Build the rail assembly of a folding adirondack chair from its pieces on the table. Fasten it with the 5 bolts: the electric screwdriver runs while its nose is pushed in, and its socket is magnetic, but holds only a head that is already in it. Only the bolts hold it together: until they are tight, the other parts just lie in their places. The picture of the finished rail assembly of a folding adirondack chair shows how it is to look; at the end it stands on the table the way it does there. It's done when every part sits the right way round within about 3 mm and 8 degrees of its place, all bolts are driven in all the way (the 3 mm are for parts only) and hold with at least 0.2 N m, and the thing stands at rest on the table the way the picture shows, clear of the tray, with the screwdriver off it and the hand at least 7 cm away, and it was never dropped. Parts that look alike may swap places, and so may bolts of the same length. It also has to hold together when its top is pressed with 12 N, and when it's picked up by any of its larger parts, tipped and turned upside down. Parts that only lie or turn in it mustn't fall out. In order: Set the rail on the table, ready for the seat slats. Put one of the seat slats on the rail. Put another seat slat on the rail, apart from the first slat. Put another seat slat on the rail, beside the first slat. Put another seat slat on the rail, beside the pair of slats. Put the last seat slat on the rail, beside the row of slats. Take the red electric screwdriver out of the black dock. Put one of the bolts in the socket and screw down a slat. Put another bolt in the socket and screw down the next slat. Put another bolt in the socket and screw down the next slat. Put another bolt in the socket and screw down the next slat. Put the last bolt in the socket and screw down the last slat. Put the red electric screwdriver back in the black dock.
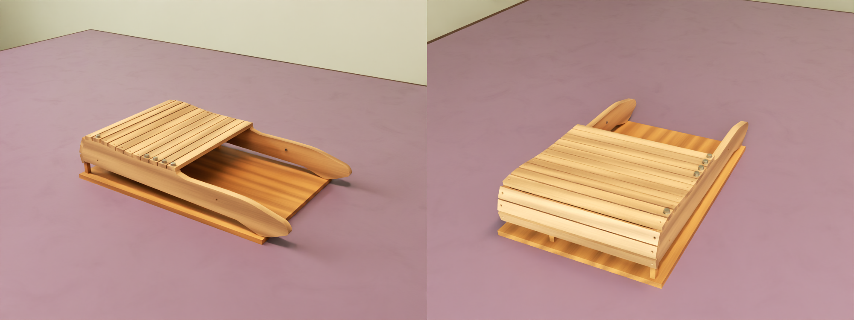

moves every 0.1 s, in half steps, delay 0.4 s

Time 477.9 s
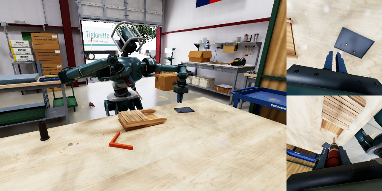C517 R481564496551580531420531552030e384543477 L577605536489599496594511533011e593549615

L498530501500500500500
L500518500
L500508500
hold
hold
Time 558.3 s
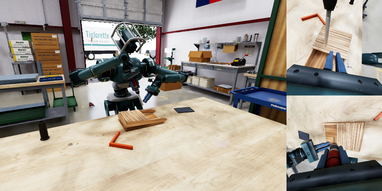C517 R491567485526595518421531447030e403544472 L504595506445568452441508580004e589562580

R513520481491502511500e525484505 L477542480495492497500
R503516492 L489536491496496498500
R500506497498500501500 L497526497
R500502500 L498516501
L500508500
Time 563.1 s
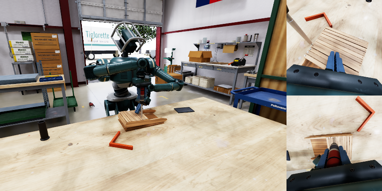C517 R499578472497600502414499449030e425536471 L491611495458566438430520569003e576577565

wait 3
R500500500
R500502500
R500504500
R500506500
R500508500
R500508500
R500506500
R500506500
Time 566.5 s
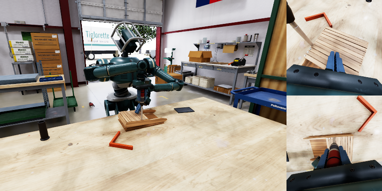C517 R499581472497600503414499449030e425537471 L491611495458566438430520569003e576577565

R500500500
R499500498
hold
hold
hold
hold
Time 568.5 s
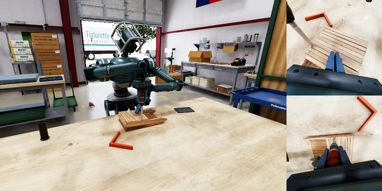C517 R499581472497600502414498449030e425538471 L491611495458566438430520569003e576577565

hold
hold
L500508500
hold
hold
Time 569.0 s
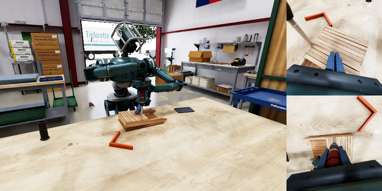C517 R499581473497600502414498449030e425537471 L491612496457565437430520568003e576578566

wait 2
Le479554521
hold
R500502500
R500510500
R500516500
R500518500
R500516500
L500510500
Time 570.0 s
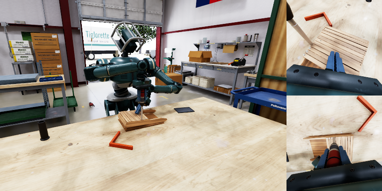C517 R499581473497600502414498449030e425537471 L491612496457565437430520568003e574584569

hold
hold
hold
R502516499
hold
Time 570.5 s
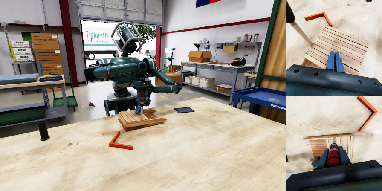C517 R499582473497600502414498449030e425538471 L491612496457565437430520568003e574584569

hold
R499514498
hold
hold
R500514500
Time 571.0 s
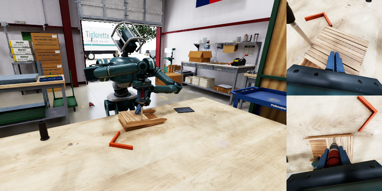C517 R499582473497600502414498449030e425538471 L491612496457565437430520568003e574584569

R500516500 L502510499
hold
hold
hold
hold
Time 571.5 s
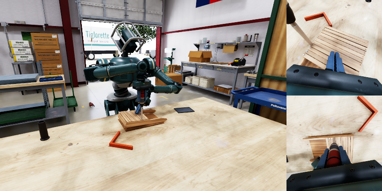C517 R499582473497600502414498449030e425538471 L491612496457565437430520569003e574584569

hold
hold
hold
R502516499
hold
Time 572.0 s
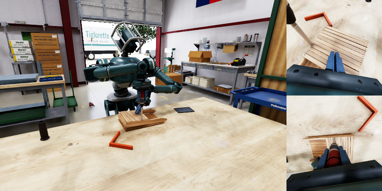C517 R499582473497600502414498449030e425538471 L491612496457565437430520569003e574584569

hold
hold
hold
hold
hold
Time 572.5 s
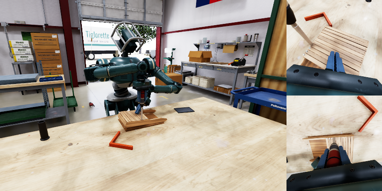C517 R499583473497600502414498449030e425538471 L491612496457565437430520569003e574584569

R499516498
hold
hold
hold
hold
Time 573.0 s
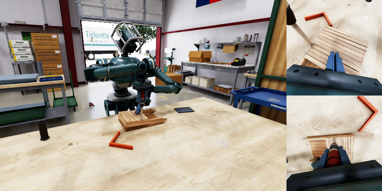C517 R499583473497600502414498449030e425538471 L491612496457565437430520569003e574584569

hold
R500516500
hold
hold
hold
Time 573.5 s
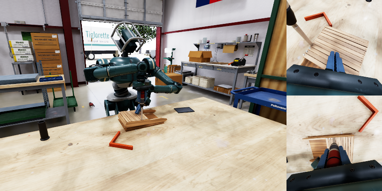C517 R499583473497600502414498448030e425539471 L491612496457565437430520569003e574584569

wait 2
Re504544499
hold
R500514497
R499512498
R500506500
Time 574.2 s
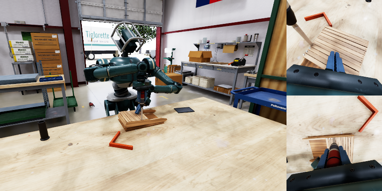C517 R499583473497600502414498449030e425539471 L491612496457565437430520569003e574584569

R500498500e497492500 L502508499
R500490500
R499484498e496476501 L502510499
R500474500
R500464500e500468503
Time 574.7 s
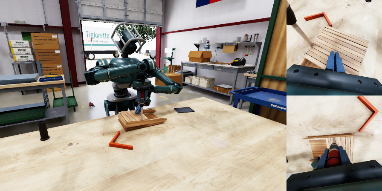C517 R499583473497600502414498449030e426543471 L491612496457565437430520569003e574585568

R502470499e500466503
R502478499
R500486500e498480504
hold
hold
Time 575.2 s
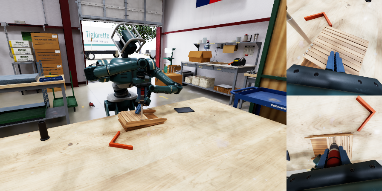C517 R499577473497600502414499449030e425538472 L491612496457565438430519569003e574585568

L502508499
hold
hold
hold
hold
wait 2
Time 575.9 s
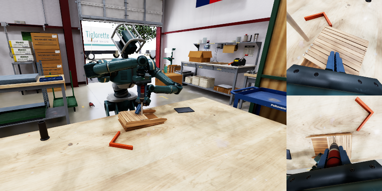C517 R499575473497600502414499449030e425533472 L491612496457565438430519569003e574585568

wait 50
L500500500
R500498500 L503490500
R495496504502506496500 L512478505502502496500
R491492511505514493500 L525468510502504493508
R486490517509524489500 L540466518503506492500
R481486524514534485500 L555468524505508488500
R475480532517544480500 L574474531507510483500
R469478537523550478500 L585484537509512479500
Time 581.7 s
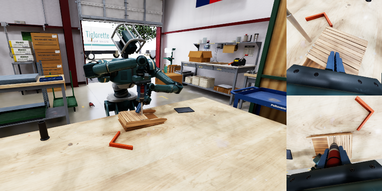C517 R498574473499600503413500451030e424533472 L493609496458567439431520569003e575584568

R466476540527554476500 L594490541510514478500e542442561
R467474542531554478500 L598494542510516478500
R466472543534554481500 L602498544511516480500
R467474542535552483500 L603500546511516480500
R472478535534546484500 L602498544511518480500
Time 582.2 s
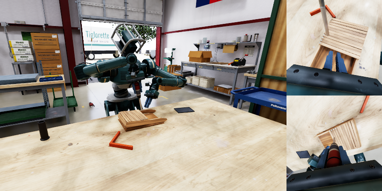C517 R492570481519597515403521487030e411536471 L511602504463575446440525576011e585572576

R477484531529536488500 L602498544511518480500
R484490524523528490500 L603502546514518480500
R492494518516520494500 L603504546514518480500
R498500510510510496500 L602506544513518481500
R502502506 L602506544514518483500
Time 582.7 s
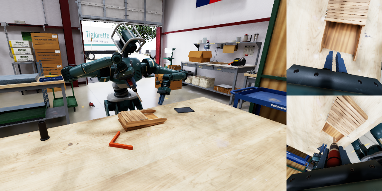C517 R483565492544585528413532538030e390539475 L537600515471586458458527586011e592560594

L602506544514518483500
R500500500500500500500 L603506546514518483500
L602510547514518483500
L600514545515520484500
R500498500 L596518544517518486500
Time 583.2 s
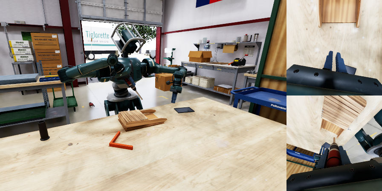C517 R482564496551580531420531552030e383541478 L564601526480594473476522595011e594554608

L591524541515516487500
L575534535512514490500
L559542528509512489500
L541548517506508492500
L526550512505504496500
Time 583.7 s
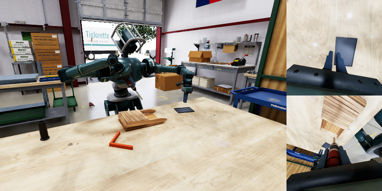C517 R482564496551580531420531552030e383542478 L590604537490599488495511599011e593552616

L512546505502502499500
L503538503
L499524498
L499514498
hold
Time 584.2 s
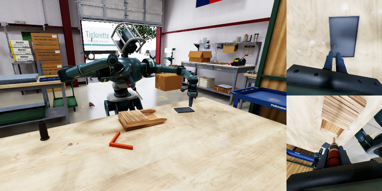C517 R482564496551580531420531552030e383541478 L602616542495600496503504600011e592554617

hold
L500500500
hold
hold
hold
